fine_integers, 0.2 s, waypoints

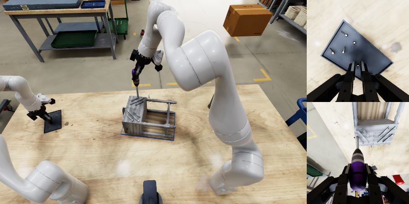R 513 40 316, 10 37 -92, -97 25 0, 33. L 462 592 28, 0 0 -100, -55 -83 0, 12. Camera -84 -5 821, 63 -4 -77, -7 -100 0
51317,4007,31638,-17128,22221,3439,3301,46245,59201,2825,30069,-9097,-4,1238

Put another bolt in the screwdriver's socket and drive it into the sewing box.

51297,4008,31051,-17146,22270,3430,2185,46218,59207,2821,30071,-9103,-2,1238
